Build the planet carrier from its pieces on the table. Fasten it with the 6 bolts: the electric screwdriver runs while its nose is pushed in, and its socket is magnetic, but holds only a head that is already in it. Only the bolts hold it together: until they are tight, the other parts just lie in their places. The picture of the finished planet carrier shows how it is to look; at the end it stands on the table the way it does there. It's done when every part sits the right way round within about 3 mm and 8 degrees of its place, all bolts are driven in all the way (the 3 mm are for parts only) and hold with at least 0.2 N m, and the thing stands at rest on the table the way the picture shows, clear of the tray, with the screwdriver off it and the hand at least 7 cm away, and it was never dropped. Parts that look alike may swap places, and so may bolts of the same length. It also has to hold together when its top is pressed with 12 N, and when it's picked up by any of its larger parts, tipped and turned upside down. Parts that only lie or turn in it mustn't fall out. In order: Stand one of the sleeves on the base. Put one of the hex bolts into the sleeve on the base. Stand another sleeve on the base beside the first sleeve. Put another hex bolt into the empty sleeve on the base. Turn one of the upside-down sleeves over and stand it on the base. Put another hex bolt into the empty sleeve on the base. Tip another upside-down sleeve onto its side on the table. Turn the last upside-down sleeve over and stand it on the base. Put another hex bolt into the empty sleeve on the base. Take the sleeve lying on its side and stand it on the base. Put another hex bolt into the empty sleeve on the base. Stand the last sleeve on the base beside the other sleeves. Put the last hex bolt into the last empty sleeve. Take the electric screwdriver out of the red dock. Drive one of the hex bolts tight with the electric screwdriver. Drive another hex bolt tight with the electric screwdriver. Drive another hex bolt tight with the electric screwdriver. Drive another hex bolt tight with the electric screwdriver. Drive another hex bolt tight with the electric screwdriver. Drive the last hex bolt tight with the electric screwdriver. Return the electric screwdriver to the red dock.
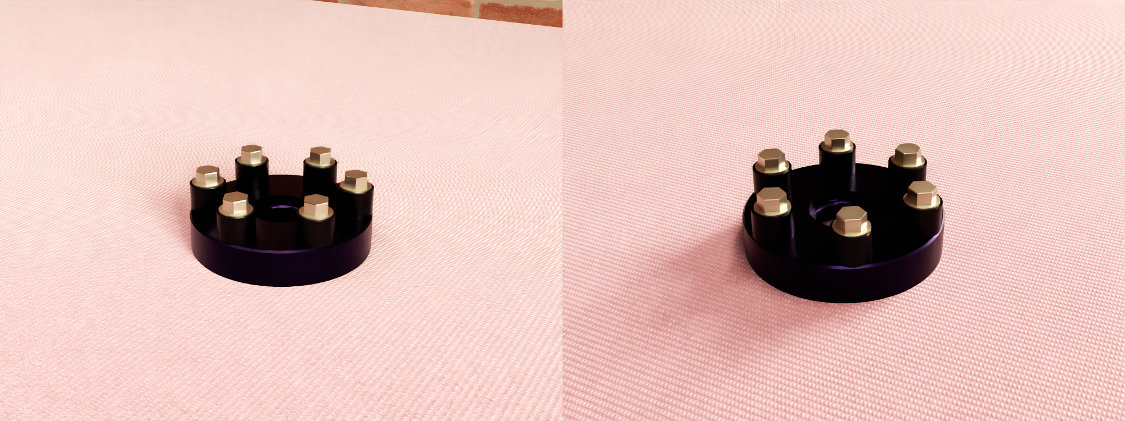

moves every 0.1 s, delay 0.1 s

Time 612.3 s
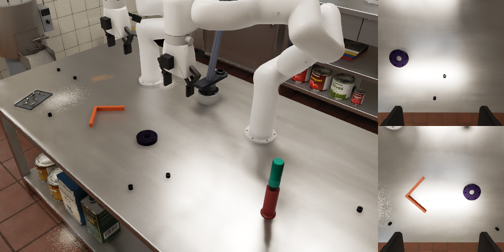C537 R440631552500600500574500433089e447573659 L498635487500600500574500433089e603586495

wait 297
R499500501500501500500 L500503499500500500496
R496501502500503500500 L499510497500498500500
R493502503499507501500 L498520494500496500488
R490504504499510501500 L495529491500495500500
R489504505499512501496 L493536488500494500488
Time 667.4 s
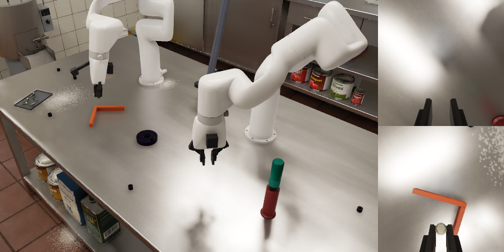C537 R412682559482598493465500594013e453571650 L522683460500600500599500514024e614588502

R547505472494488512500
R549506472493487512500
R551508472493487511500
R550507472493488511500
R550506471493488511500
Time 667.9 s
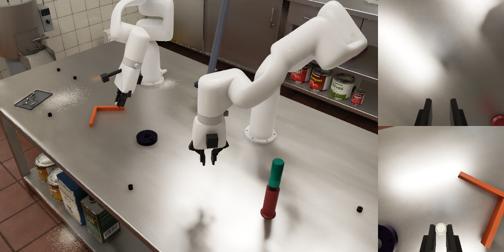C537 R438685545464591477446500584013e456571644 L522683460500600500599500514024e613587503

R548505470492488510500
R549506469491487510500
R546509472491488510500
R543511474491489509500
R535514479492491507500
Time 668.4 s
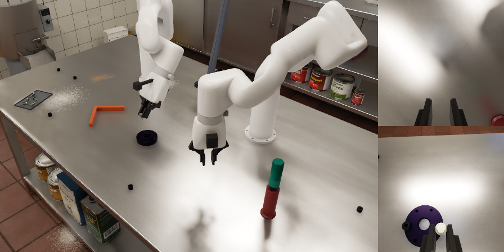C537 R463689531456578456429500570013e458573628 L522683460500600500599500514024e613587503

R527515483494493505500e509510471
R516515490496496503500
R507512495
R501507499
R499503500
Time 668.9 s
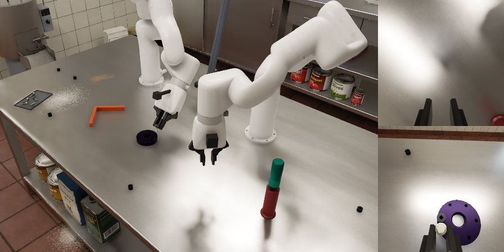C537 R476697523456570444422500562013e462577614 L522683460500600500599500514024e613587503

hold
hold
hold
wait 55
R499500499
R497500497
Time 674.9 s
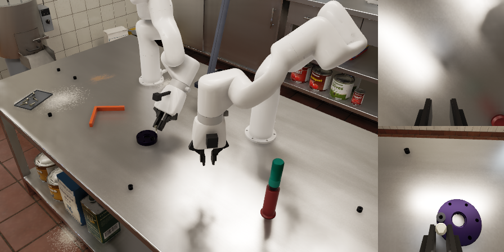C537 R476697523456570444422500562013e462577614 L522683460500600500599500514024e613587503

R496501495500500501500
R495502494
R496502495
R496501495
R497502496
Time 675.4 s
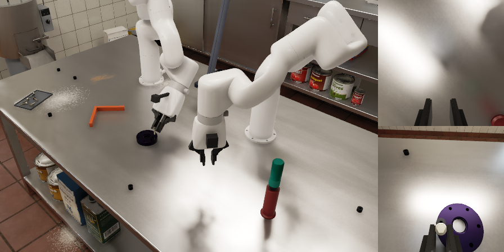C537 R474698521455570444422500562013e462578612 L522683460500600500599500514024e613587503

R496502496
R496502497
R498501497
R499502498
hold
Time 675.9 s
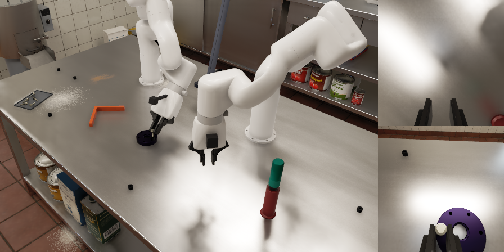C537 R473699519455570444422500562013e461579610 L522683460500600500599500514024e613587503

R500502500
hold
R501502501
hold
R500501500
